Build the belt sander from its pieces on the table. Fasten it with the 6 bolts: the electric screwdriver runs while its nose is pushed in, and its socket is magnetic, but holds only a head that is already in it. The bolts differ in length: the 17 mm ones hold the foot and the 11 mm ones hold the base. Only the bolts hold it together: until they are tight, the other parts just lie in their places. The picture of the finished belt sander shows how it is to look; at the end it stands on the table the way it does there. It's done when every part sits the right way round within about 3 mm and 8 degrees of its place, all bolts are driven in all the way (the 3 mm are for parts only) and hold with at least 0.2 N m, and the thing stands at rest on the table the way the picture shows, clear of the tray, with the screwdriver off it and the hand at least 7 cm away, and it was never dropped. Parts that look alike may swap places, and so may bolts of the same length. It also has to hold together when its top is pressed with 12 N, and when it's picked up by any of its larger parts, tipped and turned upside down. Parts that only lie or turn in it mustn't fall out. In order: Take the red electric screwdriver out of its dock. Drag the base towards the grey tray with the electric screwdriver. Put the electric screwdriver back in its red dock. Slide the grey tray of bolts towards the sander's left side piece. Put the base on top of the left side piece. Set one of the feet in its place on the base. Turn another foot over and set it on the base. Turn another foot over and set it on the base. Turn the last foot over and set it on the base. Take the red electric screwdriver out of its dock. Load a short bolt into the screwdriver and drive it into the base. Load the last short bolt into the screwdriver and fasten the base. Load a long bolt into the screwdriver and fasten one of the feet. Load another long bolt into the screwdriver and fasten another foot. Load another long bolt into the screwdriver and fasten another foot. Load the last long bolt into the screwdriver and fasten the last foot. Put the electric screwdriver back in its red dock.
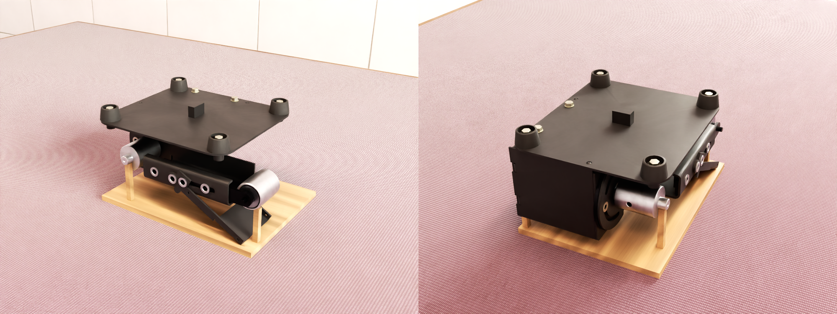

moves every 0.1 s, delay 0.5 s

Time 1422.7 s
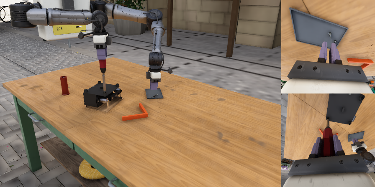C522 R453574549500600500504500600030e372522536 L517635598494600499519500402011e522543665

R500500498
R501501499
hold
R501500500
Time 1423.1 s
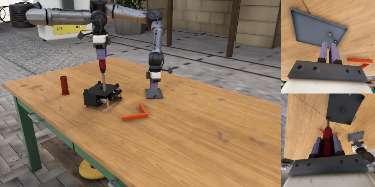C522 R452574549500600501504499600030e372522536 L517635598494600499519500402011e522543665

hold
R500500501
hold
R499500501
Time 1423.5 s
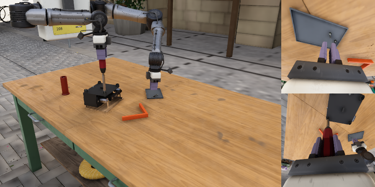C522 R453574548500600501504499600030e372522536 L517635598494600499519500402011e522543665

hold
R499501500
hold
hold
